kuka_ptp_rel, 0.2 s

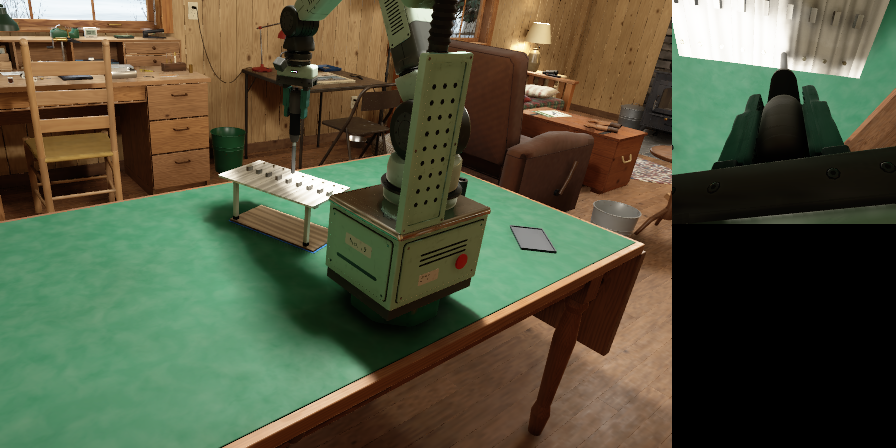R joints 7 25 8 103 -4 52 56, 466 -36 1065, 0 0 -100, 79 61 0, 34. Camera -661 738 1392, 69 -58 -42, -61 -79 8

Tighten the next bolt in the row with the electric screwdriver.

GRIP(0.0)
